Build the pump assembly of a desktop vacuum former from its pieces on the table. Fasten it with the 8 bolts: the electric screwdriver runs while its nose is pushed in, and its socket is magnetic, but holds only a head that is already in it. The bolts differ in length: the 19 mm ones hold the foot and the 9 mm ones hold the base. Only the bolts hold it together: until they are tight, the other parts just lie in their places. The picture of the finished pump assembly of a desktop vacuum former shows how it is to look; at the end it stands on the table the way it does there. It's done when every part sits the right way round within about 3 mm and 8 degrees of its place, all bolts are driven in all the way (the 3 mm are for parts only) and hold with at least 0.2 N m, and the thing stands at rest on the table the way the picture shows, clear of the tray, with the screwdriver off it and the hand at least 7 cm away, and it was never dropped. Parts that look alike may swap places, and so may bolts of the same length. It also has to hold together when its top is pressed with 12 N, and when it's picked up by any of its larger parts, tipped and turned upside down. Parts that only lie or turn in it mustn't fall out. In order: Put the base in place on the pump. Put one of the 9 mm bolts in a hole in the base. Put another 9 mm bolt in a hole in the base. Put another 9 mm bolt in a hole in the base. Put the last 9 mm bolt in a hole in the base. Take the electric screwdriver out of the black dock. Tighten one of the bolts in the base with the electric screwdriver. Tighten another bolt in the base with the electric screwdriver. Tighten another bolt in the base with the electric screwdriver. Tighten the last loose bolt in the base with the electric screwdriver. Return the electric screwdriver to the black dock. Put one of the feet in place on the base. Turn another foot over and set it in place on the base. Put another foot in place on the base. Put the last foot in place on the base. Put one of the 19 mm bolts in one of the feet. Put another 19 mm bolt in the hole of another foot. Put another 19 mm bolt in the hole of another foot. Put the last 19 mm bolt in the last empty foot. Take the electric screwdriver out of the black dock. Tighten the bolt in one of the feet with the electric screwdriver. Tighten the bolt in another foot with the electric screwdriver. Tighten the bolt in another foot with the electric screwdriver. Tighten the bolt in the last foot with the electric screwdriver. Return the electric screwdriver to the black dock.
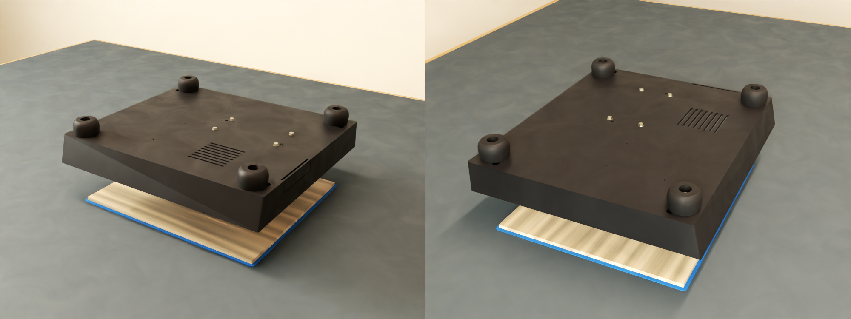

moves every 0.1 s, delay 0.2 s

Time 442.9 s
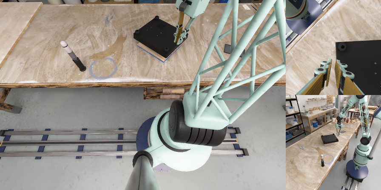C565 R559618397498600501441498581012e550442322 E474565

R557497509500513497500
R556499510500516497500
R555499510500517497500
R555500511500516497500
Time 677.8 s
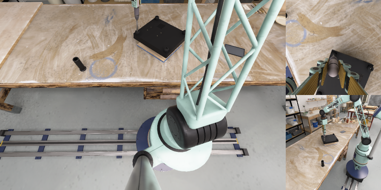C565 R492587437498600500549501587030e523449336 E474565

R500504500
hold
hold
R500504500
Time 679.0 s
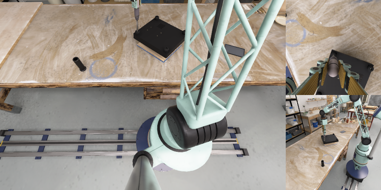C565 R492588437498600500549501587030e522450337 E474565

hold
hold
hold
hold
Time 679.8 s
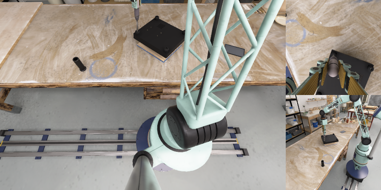C565 R492588437498600500549501587030e522450337 E474565

hold
hold
R500504500
hold
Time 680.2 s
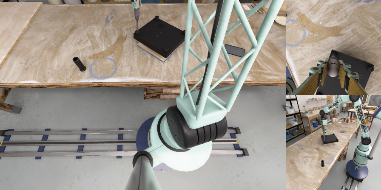C565 R492588437498600500549501587030e523450337 E474565

hold
hold
R500504500
hold
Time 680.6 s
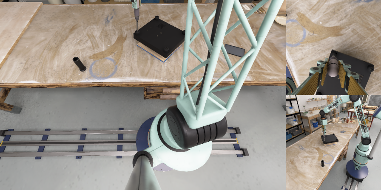C565 R492589437498600500549501587030e522450337 E474565

hold
hold
hold
hold
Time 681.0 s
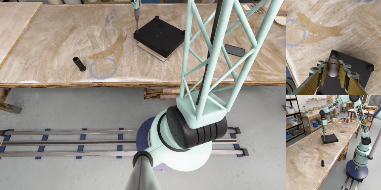C565 R492589437498600500549501587030e522450337 E474565

R500504500
hold
hold
hold
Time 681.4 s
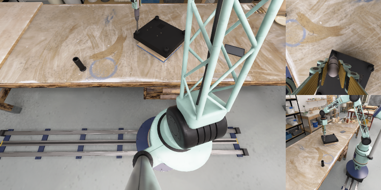C565 R492589437498600500549501587030e522450337 E474565

hold
hold
hold
hold
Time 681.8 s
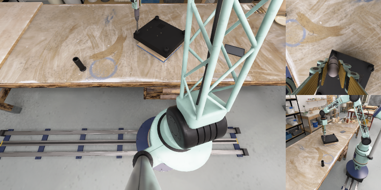C565 R492589437498600499549501587030e522450337 E474565

hold
hold
hold
R500504500
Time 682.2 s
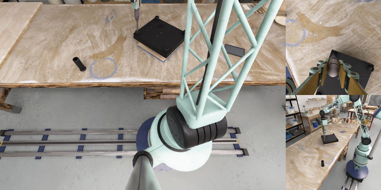C565 R492589437498600500549501587030e522450337 E474565

hold
hold
hold
hold
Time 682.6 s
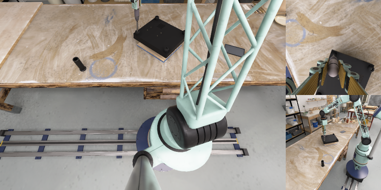C565 R492589437498600499549501587030e522450337 E474565

hold
R500504500
hold
hold
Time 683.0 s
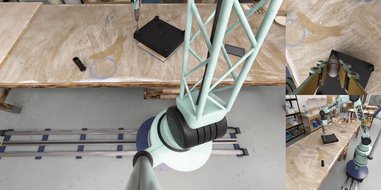C565 R492589437498600500549501587030e522450337 E474565

hold
hold
R501504500
hold
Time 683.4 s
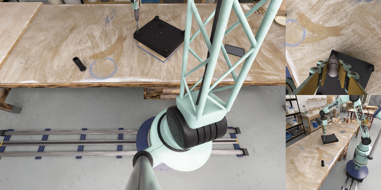C565 R492589437498600499549502587030e522450337 E474565

hold
hold
hold
hold
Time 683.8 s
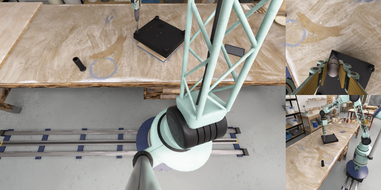C565 R492590437498600499549502587030e522450337 E474565

hold
hold
hold
hold
